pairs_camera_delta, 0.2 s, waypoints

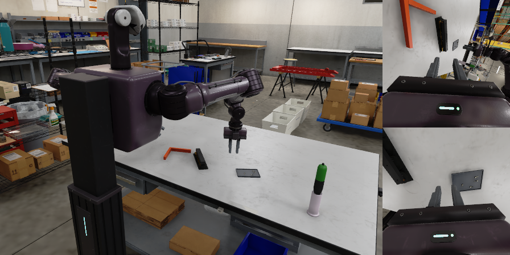R 217 118 1425, -2 94 35, 100 4 -5, 24. L -166 20 1504, 85 53 7, 52 -78 -36, 32. Base. Camera 719, 2 -94 -35

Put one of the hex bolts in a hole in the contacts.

R: position x=+35 y=+28 z=-12 rotation rx=-0.1 ry=+2.8 rz=+1.1 | L: position x=+0 y=+0 z=+0 | base forward=+0 left=+0 turn_left=+0.0
